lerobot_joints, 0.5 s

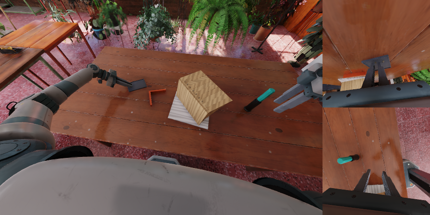R joints 106 80 -98 121 -83 96 -27, 453 -458 259, 0 0 -100, -93 36 0, 44. L joints 44 52 -52 69 115 -62 101, 677 342 24, 24 -73 -64, 95 31 0, 12. Torso joints 700. Base. Camera 123 10 650, 52 8 -85, 15 -99 0
{"right_j1.pos": 106.4, "right_j2.pos": 79.5, "right_j3.pos": -97.8, "right_j4.pos": 120.8, "right_j5.pos": -83.3, "right_j6.pos": 95.6, "right_j7.pos": -27.4, "right_grip.pos": 34, "left_j1.pos": 44.0, "left_j2.pos": 51.9, "left_j3.pos": -52.1, "left_j4.pos": 69.4, "left_j5.pos": 115.4, "left_j6.pos": -61.6, "left_j7.pos": 100.7, "left_grip.pos": 9, "t1.pos": 699.9, "forward.pos": 0.0, "left.pos": 0.0, "turn_left.pos": 0.0}

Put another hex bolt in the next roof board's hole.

{"right_j1.pos": 106.4, "right_j2.pos": 79.5, "right_j3.pos": -97.8, "right_j4.pos": 120.7, "right_j5.pos": -83.3, "right_j6.pos": 95.6, "right_j7.pos": -27.4, "right_grip.pos": 34, "left_j1.pos": 43.8, "left_j2.pos": 51.5, "left_j3.pos": -52.0, "left_j4.pos": 68.7, "left_j5.pos": 115.3, "left_j6.pos": -61.6, "left_j7.pos": 100.3, "left_grip.pos": 9, "t1.pos": 699.8, "forward.pos": -0.1, "left.pos": 0.1, "turn_left.pos": 0.0}
